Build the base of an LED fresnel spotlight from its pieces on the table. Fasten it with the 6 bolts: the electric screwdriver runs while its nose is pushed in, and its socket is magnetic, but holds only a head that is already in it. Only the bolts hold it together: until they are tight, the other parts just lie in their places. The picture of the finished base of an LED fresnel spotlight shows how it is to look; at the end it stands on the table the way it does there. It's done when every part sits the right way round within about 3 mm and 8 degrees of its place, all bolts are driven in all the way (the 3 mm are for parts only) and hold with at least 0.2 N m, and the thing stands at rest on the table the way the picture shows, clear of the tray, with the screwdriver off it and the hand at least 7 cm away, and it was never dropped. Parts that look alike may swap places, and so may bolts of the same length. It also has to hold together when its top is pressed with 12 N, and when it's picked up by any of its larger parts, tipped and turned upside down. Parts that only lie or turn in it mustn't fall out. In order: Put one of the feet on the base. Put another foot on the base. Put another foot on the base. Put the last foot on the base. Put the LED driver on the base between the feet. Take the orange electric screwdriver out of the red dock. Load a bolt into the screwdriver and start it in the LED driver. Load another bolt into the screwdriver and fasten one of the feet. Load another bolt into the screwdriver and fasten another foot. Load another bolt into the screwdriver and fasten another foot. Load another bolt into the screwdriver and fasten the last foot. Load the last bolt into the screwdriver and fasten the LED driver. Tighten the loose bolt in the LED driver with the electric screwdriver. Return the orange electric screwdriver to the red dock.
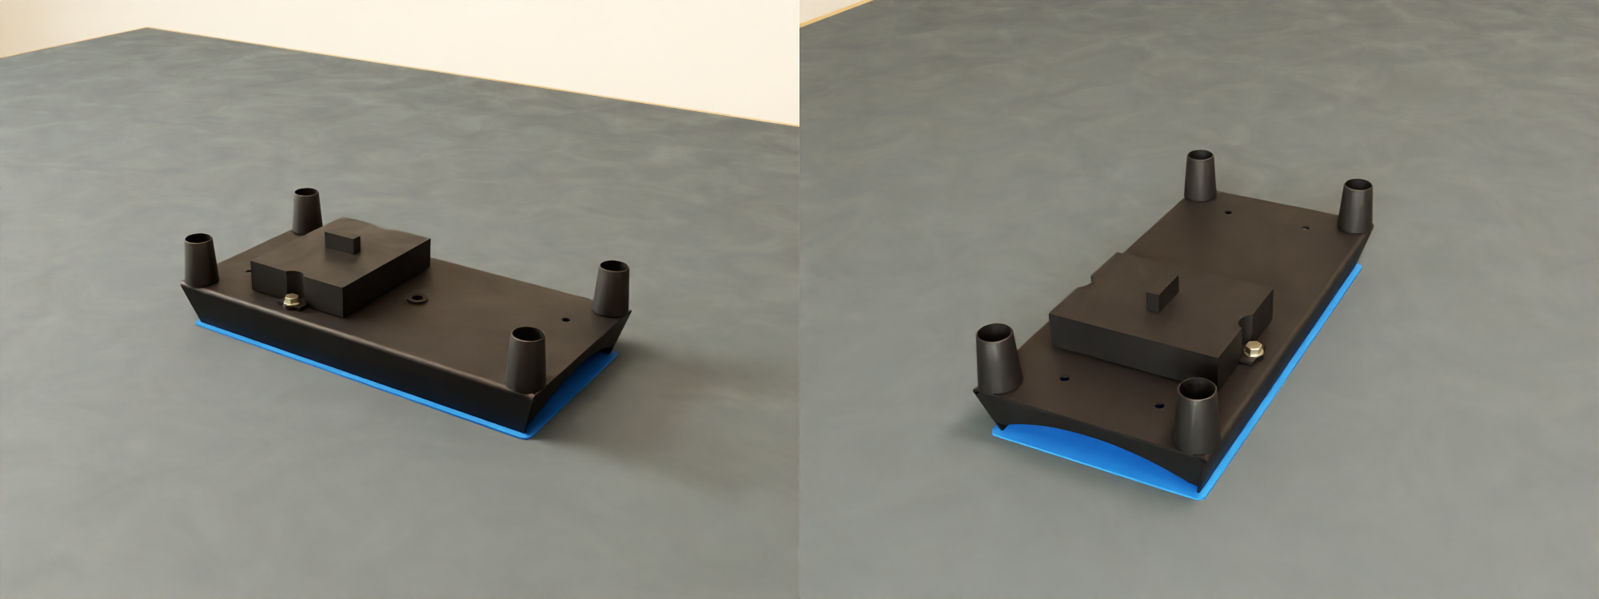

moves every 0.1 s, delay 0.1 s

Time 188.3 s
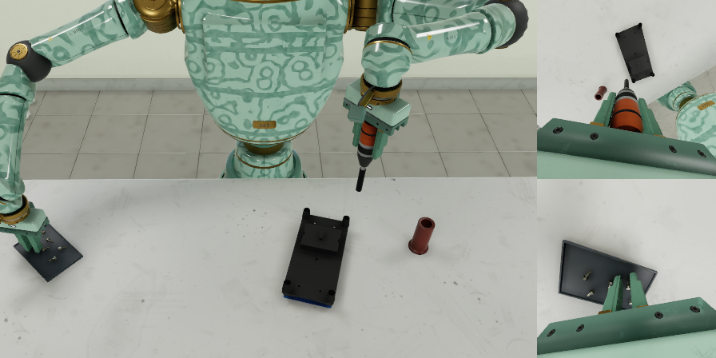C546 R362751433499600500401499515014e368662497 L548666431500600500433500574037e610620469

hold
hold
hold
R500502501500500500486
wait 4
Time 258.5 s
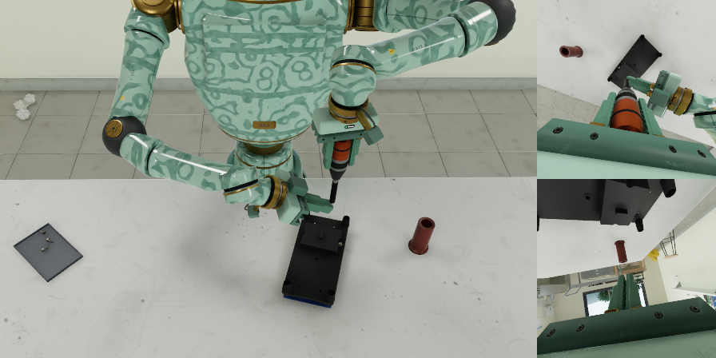C546 R535709431585549517480501598003e425681457 L535676431500600501401500485037e601615463

L498500502500534500500
L498500501500534500500
L499500500500534500500
L500500499500533500500e502516496
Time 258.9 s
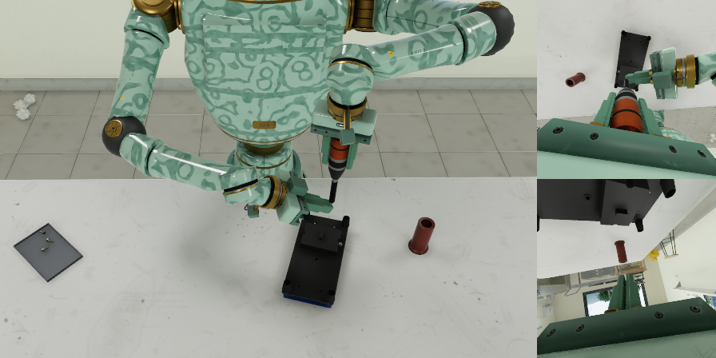C546 R535709431585549517480501598003e425681457 L534676432500600500405500531037e601620462

Re500499500 L501500499500530500500
L501500500500525500500
L501498502500516500500
L500501502500503500500
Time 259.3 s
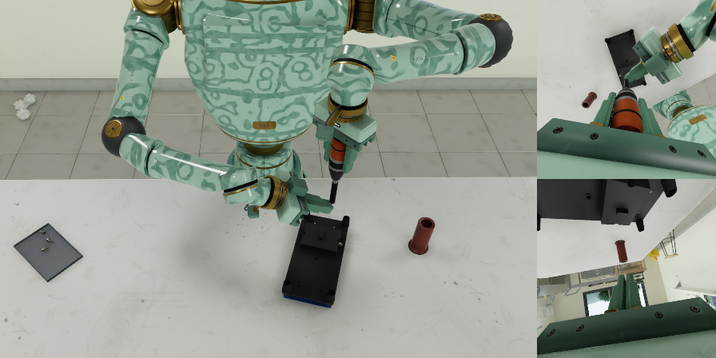C546 R535709431585549517480501598003e425681457 L535676432500600500433500574037e602625461

L500500500500496500500
hold
hold
hold
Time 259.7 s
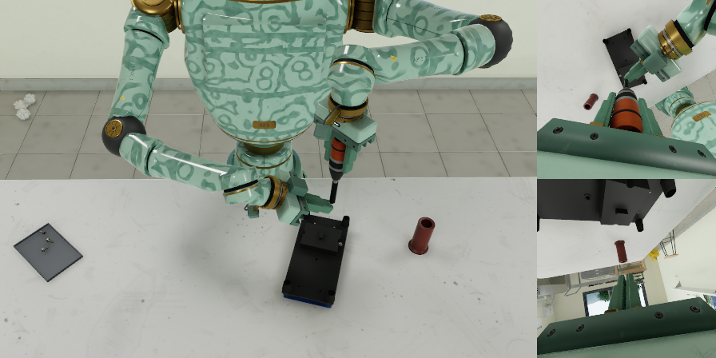C546 R535709431586549517480501598003e425681457 L535676432500600500434500575037e602625461

hold
hold
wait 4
L500500502500498500500
L500500503500494500500
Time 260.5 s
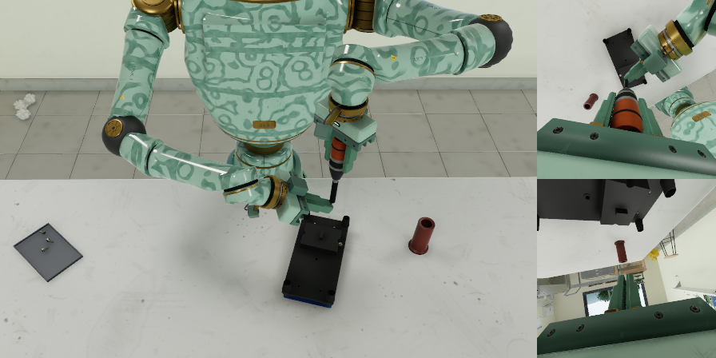C546 R535709431586549517480501598003e425681457 L535676432500600500434500575037e602625461

L500500503500487500500
L498500501500478500500
L498499500500470500500
L499499499500467500500
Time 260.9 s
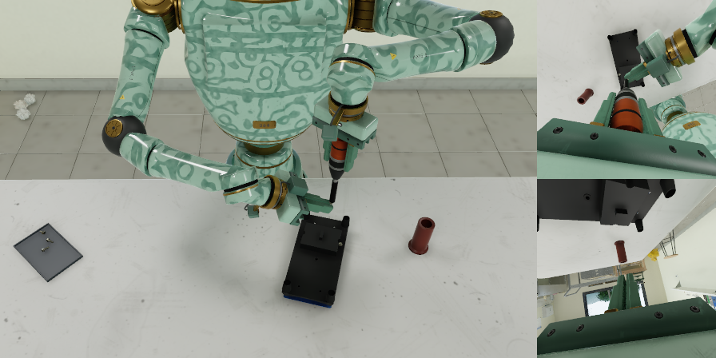C546 R535709431585549517480501598003e425681457 L535676432500600500420500559037e602623462

L500500499500467500500
L502500499500467500500e499492502
L502499500499466500500
L502500502499466499500
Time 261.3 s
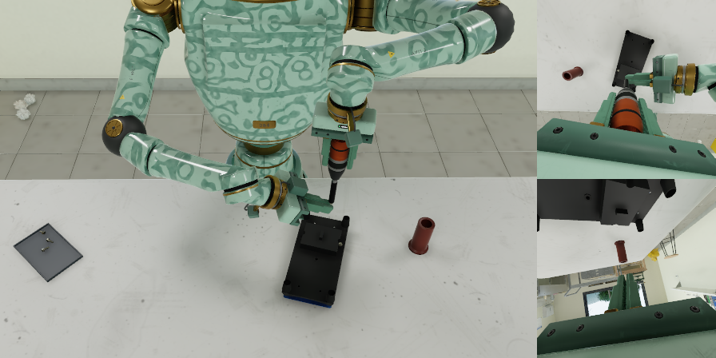C546 R535709431586549517480501598003e425681458 L534676431500600501401499512037e601618462

L500500502499468499500
L499499501500474499500
L499498501500485499500
L500498501500497499500
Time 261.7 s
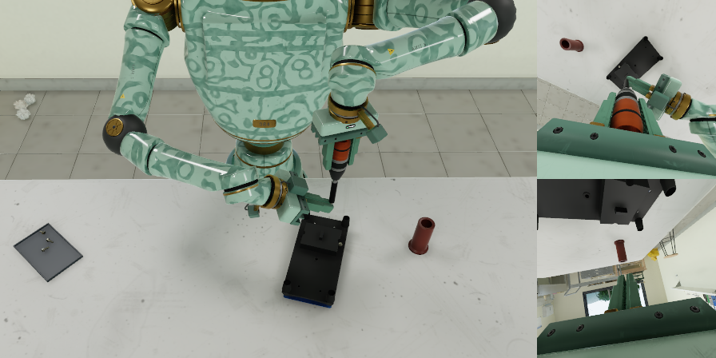C546 R535709431586549517480501598003e425681458 L534677431500600500406500466037e600614464

L500498500500504499500
L500498500500504500500
hold
hold
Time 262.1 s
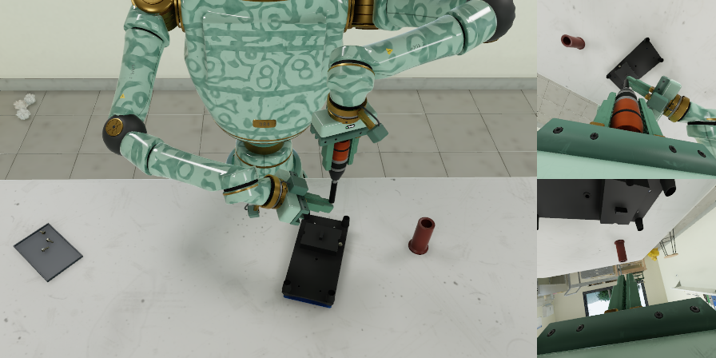C546 R535709431586549517480501598003e425681458 L534677431500600500406500466037e600614464

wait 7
R500500501500500500521
hold
hold
hold
hold
hold
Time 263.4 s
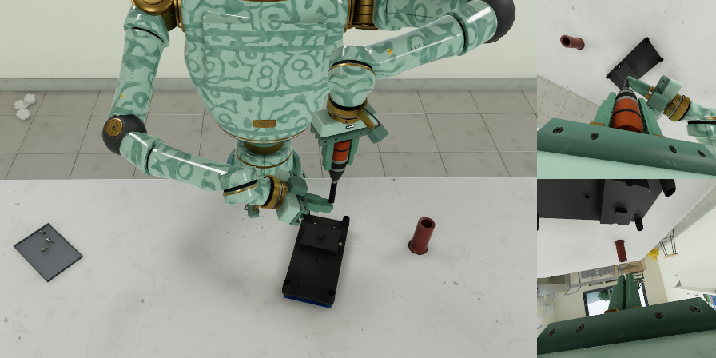C546 R535709431586548517480501598003e425681458 L534677431500600501406500466037e600614464

R499500500
R498506499
R496512499 L500499501
R494517500
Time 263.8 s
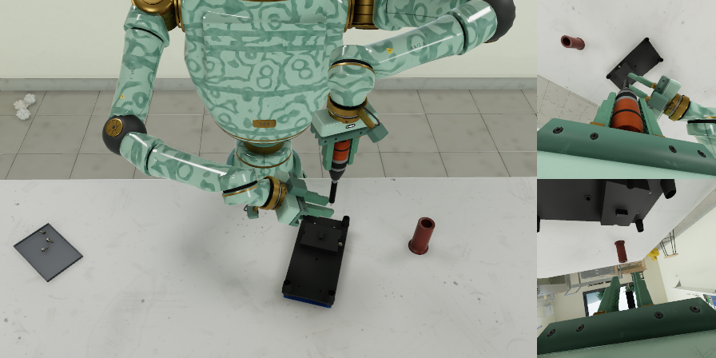C546 R535710431586549517480501598024e425682458 L534676431500600500406500466037e600614464

R492521499
R492522499
R492521500
R493516500
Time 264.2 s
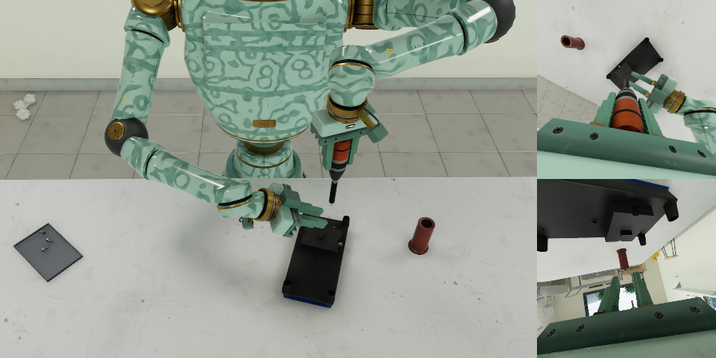C546 R532719430586548517480501598024e424686461 L534677431500600500406500466037e600614464

R495511500
R498506501
hold
hold
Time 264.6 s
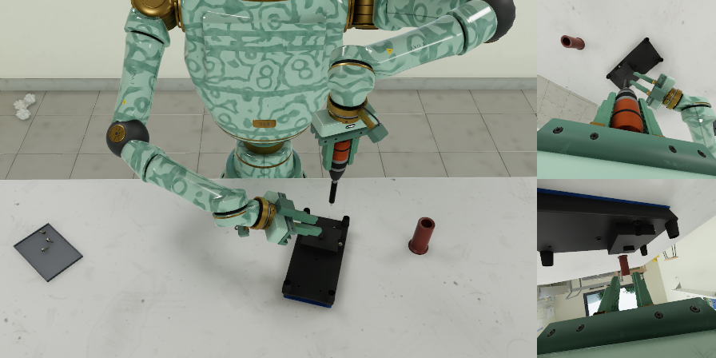C546 R529725430586548517480501598024e424689463 L534677431500600500406500466037e600614464

hold
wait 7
R496499500 L500495501
R488499499 L499488503
R478500498499500502500 L496489508
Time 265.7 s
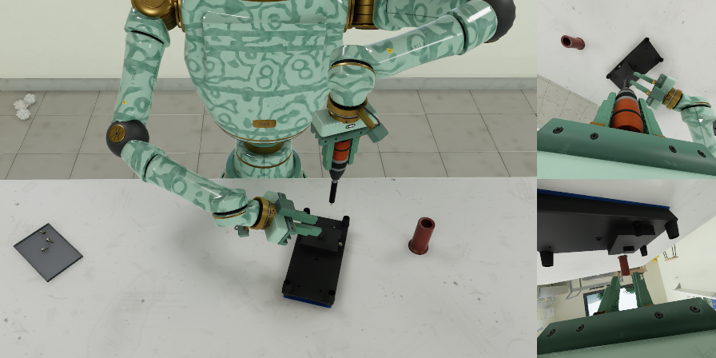C546 R529725430586549517480501598024e423688463 L534676431500600500406500466037e600613464

R465501498496499505500 L492506518
R455502499494497507500 L489524526
R451504501492495511500 L488532529
R449504503490494514503 L488534529
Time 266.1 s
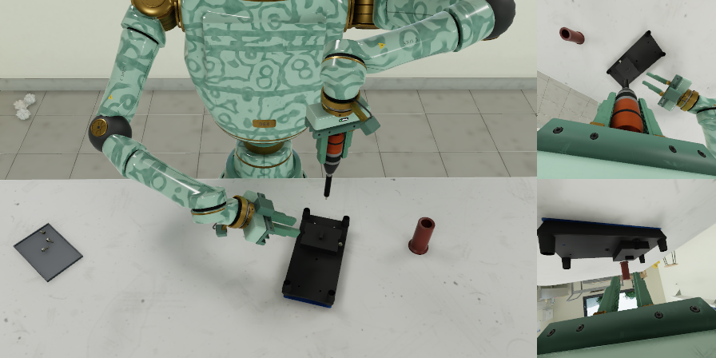C546 R515725429582555516478505597024e413685465 L531679438500600500406500466037e599613464

R449503503490493515500 L489533527
R447504502490492516495 L490532524
R446504502490491517500 L494530517
R445504503490490517500 L497526510e496520492
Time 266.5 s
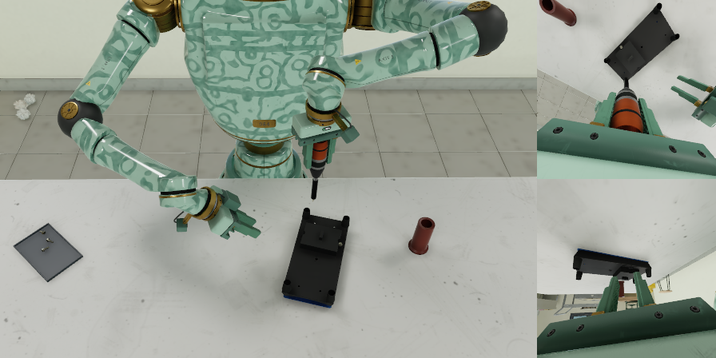C546 R492727430566574513467514593021e398676467 L526695449500600500406500466037e596619459

R447504504490489516500e475483509 L499518505
R447504503490487514500 L500510502
R448501503490484513500 L500502501
R448504505490482513497
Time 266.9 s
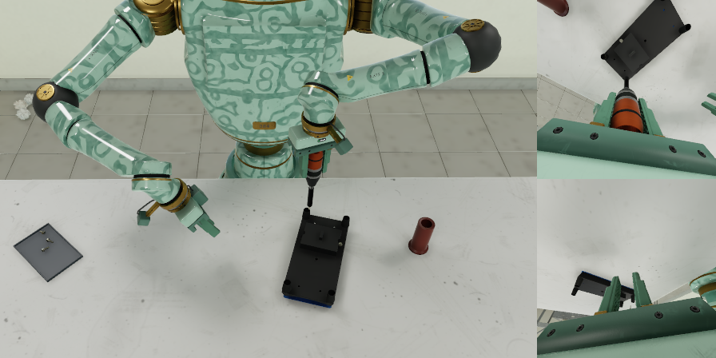C546 R468729431546588509448519584022e387669471 L525704451500600500406500466037e595625457

R448503503490479512507
R447502503490476511500
R447500504491474510500
R447500504491471509500
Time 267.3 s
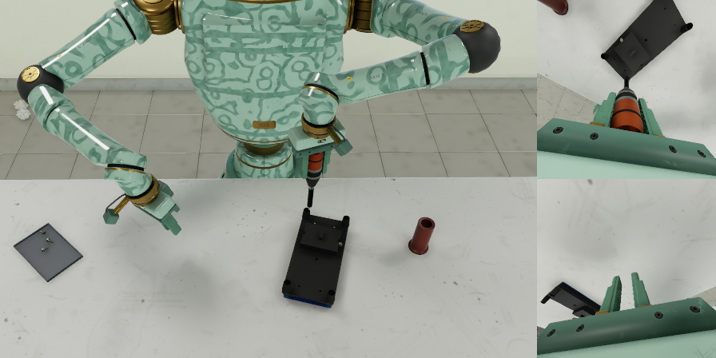C546 R445730432528596505422519560019e378664479 L525704452500600500406500466037e595626457

R448501503492468507500
R447502503493466507503
R450502504493464506500
R450501505494461505494
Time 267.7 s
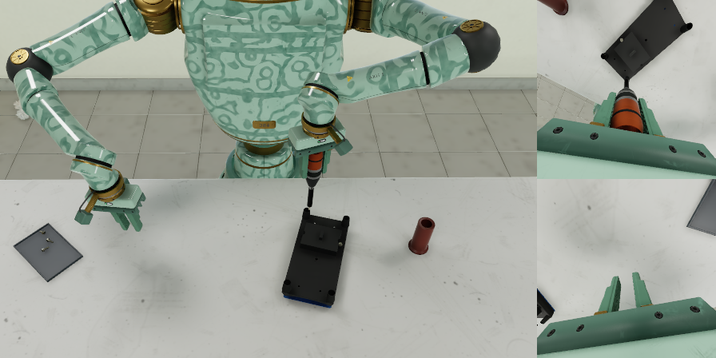C546 R422731434515599503402514515022e371660488 L525704452500600500406500466037e595626457

R451501506495459504500
R450500504495458504500
R449500503496458504500
R451501503497459504500
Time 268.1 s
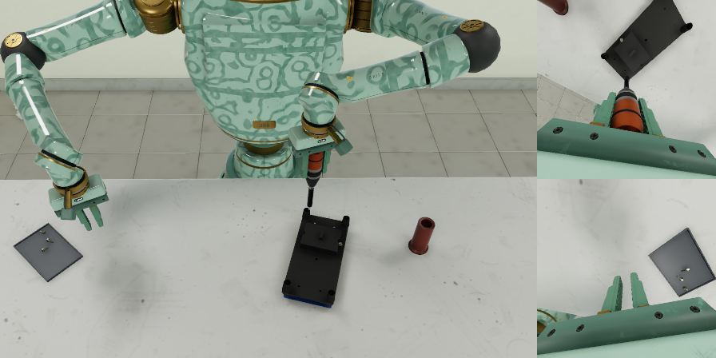C546 R399731436507600501411507454016e366656498 L525704452500600500406500466037e595626457

R455507503498462505500
R461513502498467504503
R472521502499476503500
R483524502499485502497
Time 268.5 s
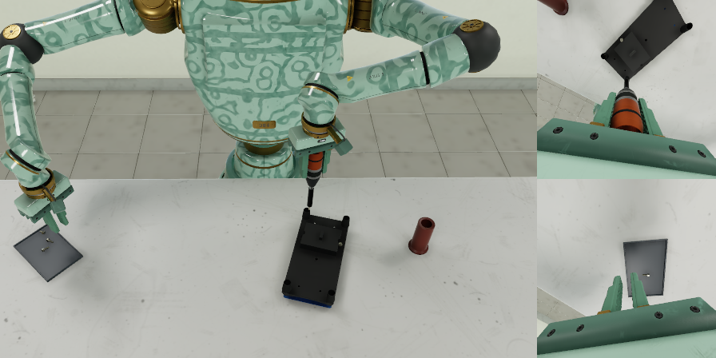C546 R379734436502600500450501413017e364654502 L525704452500600500406500466037e595626457

R492519501499493501500
R497512500
R500505500
hold
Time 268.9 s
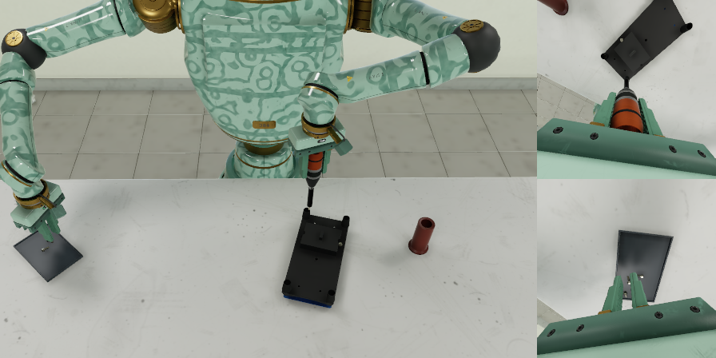C546 R374743437500600500463500407014e365657502 L525704452500600500406500466037e595626457

hold
R501500501500499500500
hold
hold
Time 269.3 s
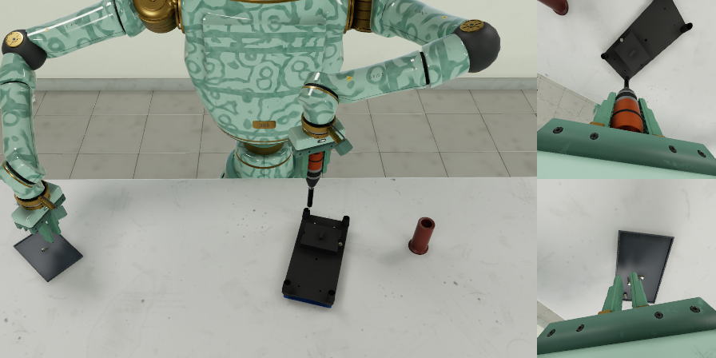C546 R374743437500600500463500407014e365658502 L525704452500600500406500466037e595626457

R500499500
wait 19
R500500501500500500495 L500499501
R497505502 L498503503
R493511503 L497508505
R493513503 L497511504
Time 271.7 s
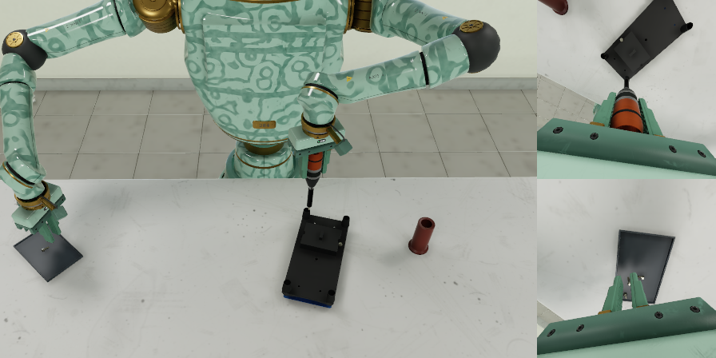C546 R374744437500600500464500407014e365658501 L525705452500600500406500466037e595626457

R495513502 L499511502
R498511501 L501509501
R500508501 L501506500
R500505501 L500503500
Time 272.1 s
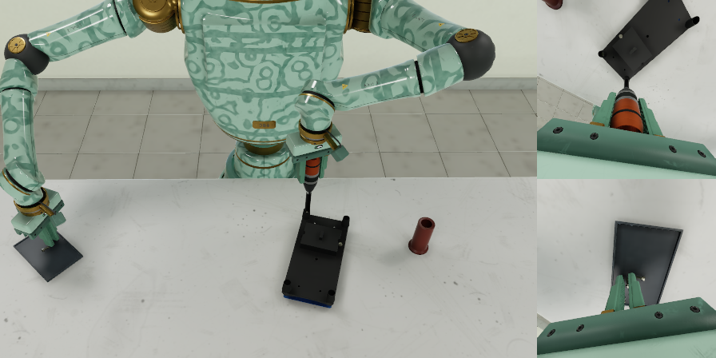C546 R372750438500600500464500407008e366660501 L524710453500600500406501466037e593629455

hold
hold
R500500500500501500492
hold
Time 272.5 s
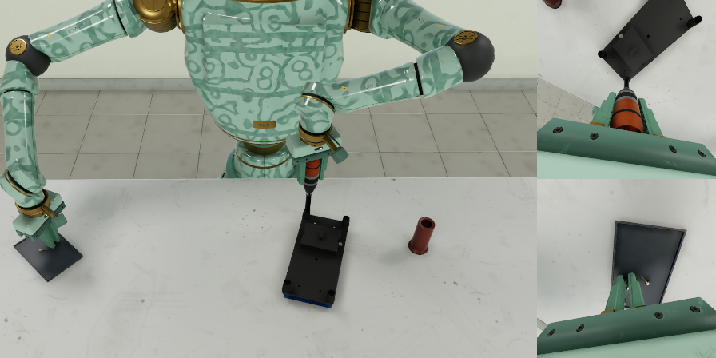C546 R372751438500600500464500407008e366661501 L525711453501600500406501466037e593630455

R500501501500500500500
hold
hold
hold
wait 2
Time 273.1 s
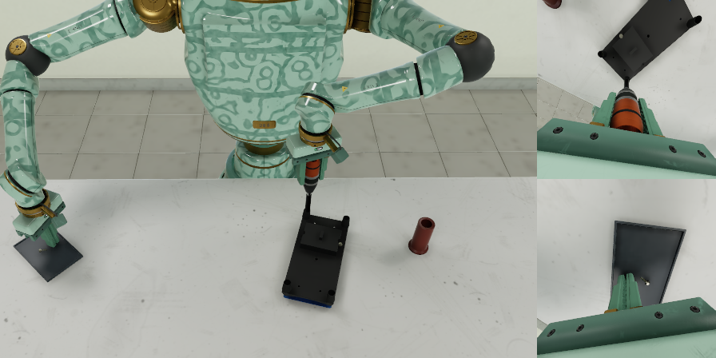C546 R372751438500600500463500407003e366661501 L525711453501600500406501466037e593630455

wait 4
L499499500
L498499500
hold
hold
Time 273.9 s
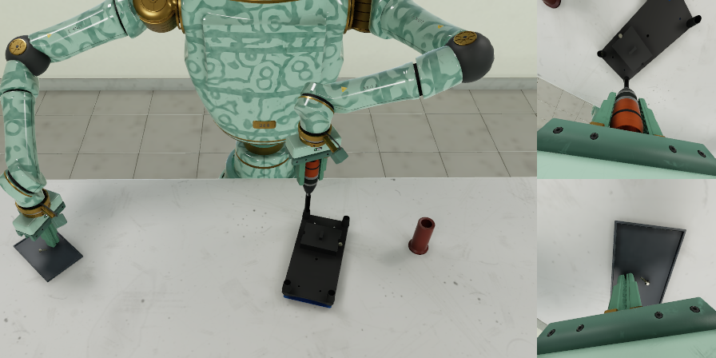C546 R372751438500600500463500407003e366661501 L524711453500600500406501466037e593630455

hold
hold
hold
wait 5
L500501501
